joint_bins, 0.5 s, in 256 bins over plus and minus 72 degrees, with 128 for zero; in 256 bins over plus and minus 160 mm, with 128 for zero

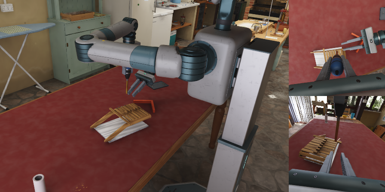R joints 52 48 -80 106 -71 31 -56, 542 -54 893, 9 86 -50, 99 -11 -1, 30. L joints 88 18 -82 107 89 -98 73, 535 4 1057, 1 0 -100, -28 -96 0, 36. Torso joints 768. Camera -262 1065 1594, 48 -75 -46, -82 -56 6

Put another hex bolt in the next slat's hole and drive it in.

128 138 125 144 52 128 216 49 128 128 128 128 128 128 128 0 128
